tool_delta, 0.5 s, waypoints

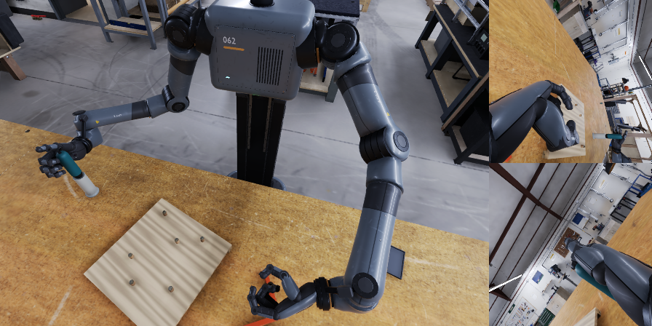R -524 567 470, 67 -23 -71, -74 -18 -64, 0, tips 67 95 79, 26 70 99, 6 72 105, -15 68 100. L 35 593 152, -81 -5 58, 54 -46 71, 10, tips 17 -28 107, 26 -65 109, 6 -44 74, -13 -40 67. Base. Camera 1542, 1 76 65, 100 -2 0

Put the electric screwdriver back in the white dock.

R516506500t500500500i501510505m500512506r499510505 L500500500500500500499t500500500i500500500m500500500r500500500
